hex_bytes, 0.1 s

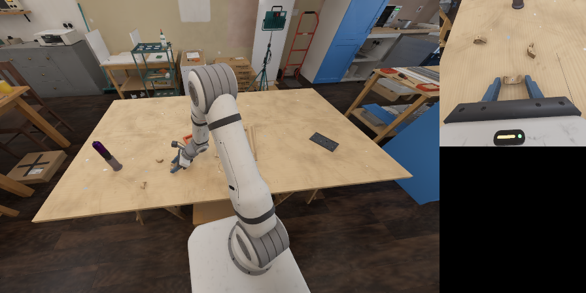R -249 659 450, -70 71 -8, -12 0 99, 53. Base. Head -14 48. Camera 675, 0 74 67, 100 0 0

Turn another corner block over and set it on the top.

8068047FD800800800ACA800800800800800
